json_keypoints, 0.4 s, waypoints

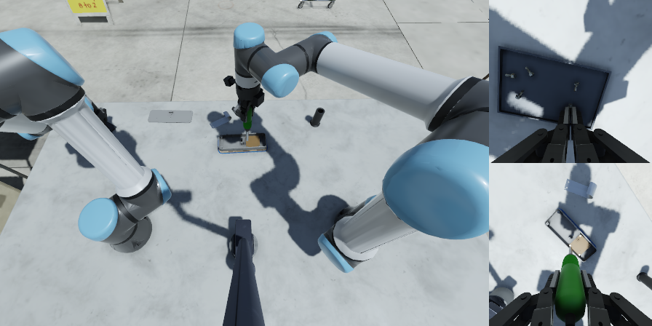R 416 -22 240, -1 0 -100, 74 -67 0, 31. L 525 638 28, 0 0 -100, 95 -30 0, 2. Camera -96 -1 845, 46 -1 -89, -2 -100 0
{"right": {"points": [417.0, -21.6, 360.4, 397.3, -4.9, 240.4, 435.5, -39.2, 240.4]}, "left": {"points": [524.7, 637.7, 148.5, 535.3, 634.5, 28.5, 514.4, 641.1, 28.5]}}

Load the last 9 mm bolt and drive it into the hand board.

{"right": {"points": [417.1, -21.7, 361.4, 401.0, -8.3, 241.4, 431.9, -35.9, 241.4]}, "left": {"points": [521.6, 612.9, 191.7, 532.3, 617.4, 71.9, 513.6, 624.7, 72.1]}}
